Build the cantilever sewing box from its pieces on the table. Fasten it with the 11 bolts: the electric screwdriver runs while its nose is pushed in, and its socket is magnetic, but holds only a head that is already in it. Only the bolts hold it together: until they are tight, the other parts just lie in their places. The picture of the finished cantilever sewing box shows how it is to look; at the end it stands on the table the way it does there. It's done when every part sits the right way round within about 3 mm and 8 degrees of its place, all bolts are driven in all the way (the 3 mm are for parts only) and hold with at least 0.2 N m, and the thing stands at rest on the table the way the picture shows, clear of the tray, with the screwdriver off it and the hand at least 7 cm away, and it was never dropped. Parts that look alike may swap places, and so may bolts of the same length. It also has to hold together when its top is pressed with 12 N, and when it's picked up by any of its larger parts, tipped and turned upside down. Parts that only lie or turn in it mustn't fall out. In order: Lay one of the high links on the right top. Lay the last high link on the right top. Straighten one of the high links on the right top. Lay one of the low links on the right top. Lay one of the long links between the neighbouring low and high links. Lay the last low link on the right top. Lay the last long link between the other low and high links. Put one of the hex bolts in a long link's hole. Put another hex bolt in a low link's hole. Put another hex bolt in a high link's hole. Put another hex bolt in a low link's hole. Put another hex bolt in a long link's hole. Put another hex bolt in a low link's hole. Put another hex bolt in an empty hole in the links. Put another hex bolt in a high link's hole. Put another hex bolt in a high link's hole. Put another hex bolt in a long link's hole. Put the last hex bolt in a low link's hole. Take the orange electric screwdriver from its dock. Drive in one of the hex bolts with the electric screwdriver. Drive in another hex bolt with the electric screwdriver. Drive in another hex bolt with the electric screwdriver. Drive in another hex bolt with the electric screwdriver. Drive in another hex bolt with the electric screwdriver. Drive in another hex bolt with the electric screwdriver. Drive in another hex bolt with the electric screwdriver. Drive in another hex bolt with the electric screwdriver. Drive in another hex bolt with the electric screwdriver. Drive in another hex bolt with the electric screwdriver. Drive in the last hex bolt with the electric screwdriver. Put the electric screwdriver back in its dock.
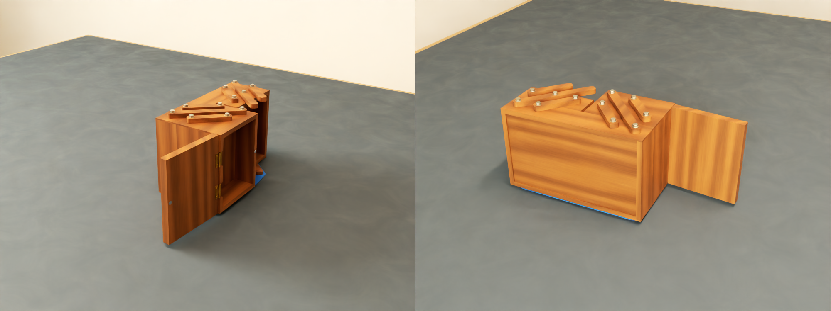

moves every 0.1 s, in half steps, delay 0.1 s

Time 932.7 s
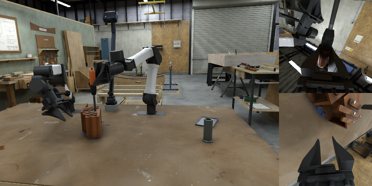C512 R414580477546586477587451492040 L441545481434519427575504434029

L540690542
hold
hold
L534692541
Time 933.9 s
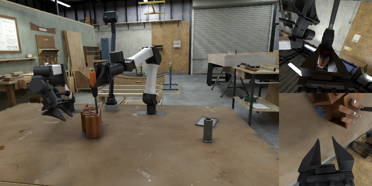C512 R414580477546586477587451492040 L443547479437520425576501435029

L531680555
hold
hold
hold
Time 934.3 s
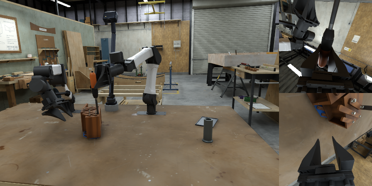C512 R414580477546586477587451492040 L443548479437522426576501436029

L529670555554504463500
hold
L529672555
hold
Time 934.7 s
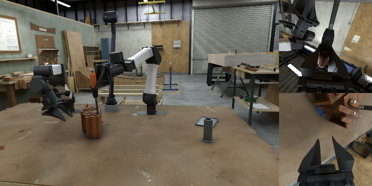C512 R414580477546586477587451492040 L443548479437522426576501435029

hold
hold
hold
hold
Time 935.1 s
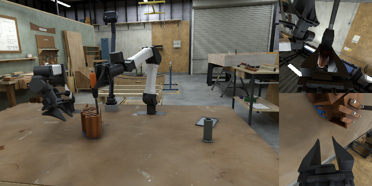C512 R414580477546586477587451492040 L443548479437522426576501435029

hold
hold
hold
L529674553
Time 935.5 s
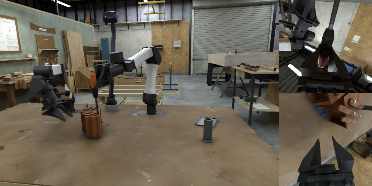C512 R414580477546586477587451492040 L443548479437522426576501435029

hold
hold
hold
hold
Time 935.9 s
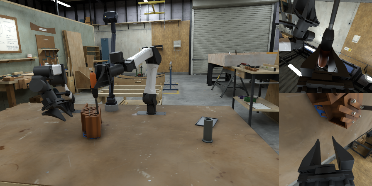C512 R414580477546586477587451492040 L443548479437522426576500435029

hold
hold
hold
hold
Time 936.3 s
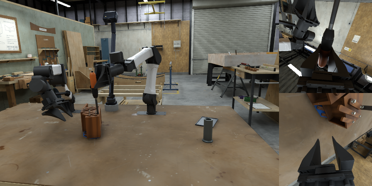C512 R414580477546586477587451492040 L443548479437522426576500435029

hold
hold
L527672553
L518626540541504474500
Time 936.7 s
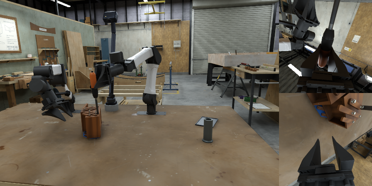C512 R414580477546586477587451492040 L443548479437522426576500435029

L506560523521504490500
L497508510506504501500
L492464503493504509500
L490454503489504513500
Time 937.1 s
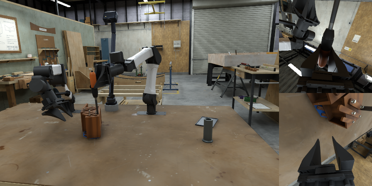C512 R414580477546586477587451492040 L443547479437520425576501435029

L490454503
hold
hold
hold
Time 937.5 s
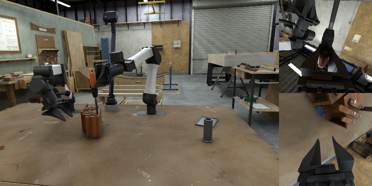C512 R414580477546586477587451492040 L443547479436519425576501435029

hold
hold
hold
hold
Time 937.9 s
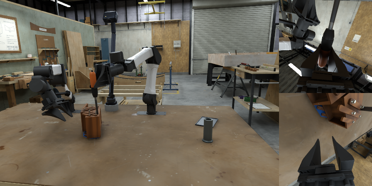C512 R414580477546586477587451492040 L442547479436519425576501435029

hold
hold
hold
hold
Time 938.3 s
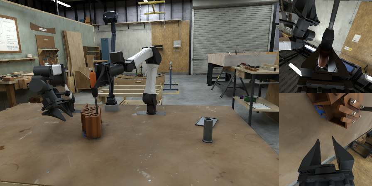C512 R414580477546586477587451492040 L442547479436519425576501435029

hold
hold
hold
hold
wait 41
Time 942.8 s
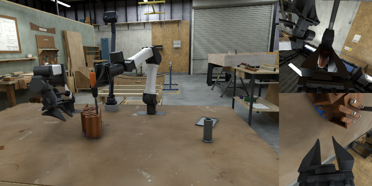C512 R414580477546586477587451492040 L442547479436519425576501435029

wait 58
L494450501487504511500
L500432500481502512500
L504414498477500514500
L504410500475500514500
L504408500
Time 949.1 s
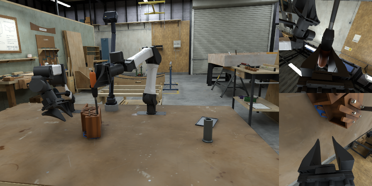C512 R414580477546586477587451492040 L443546479437519425576501436029

L504406502473502514500
L504406502
L504406502475502514500
L502406504474502516500
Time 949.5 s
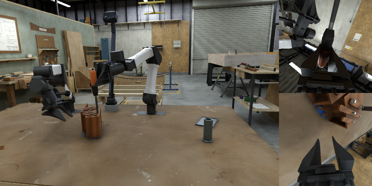C512 R414580477546586477587451492040 L443544479436517425576500436029

L502406504
L502406504474502516500
L502406504
hold
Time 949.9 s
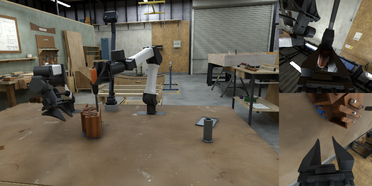C512 R414580477546586477587451492040 L444542480436515425576500435029

hold
hold
L500416502
L498422502
L494436499483502512500
L492448497487502511500
L492450497
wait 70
L492446497
L492426501486502517500
L491402507484504521500
L485384513479508526500
L476372518475510530500
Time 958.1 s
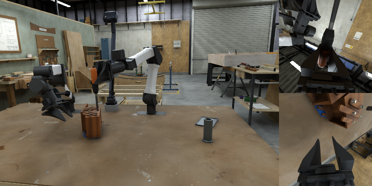C512 R414580477546586477587451492040 L444542480436516425576501435029

L474390522477510528500
L476422524482510524500
L476448516486508519500
L479470506491506515500
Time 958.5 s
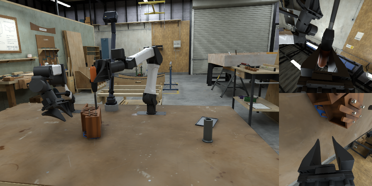C512 R414580477546586477587451492040 L441540482433514427574502433029

L484476501
hold
L484470499491504513500
L484466497
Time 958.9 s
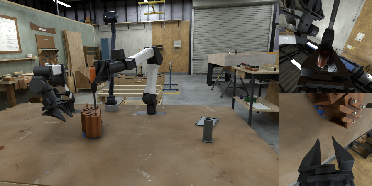C512 R414580477546586477587451492040 L441542482433515427574503433029

hold
hold
hold
hold
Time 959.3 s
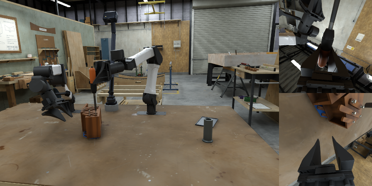C512 R414580477546586477587451492040 L441542482433515428574503432029

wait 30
L490448497485502513500
L498426498477500512500
L502416498473500512500
L502414498
hold
hold
hold
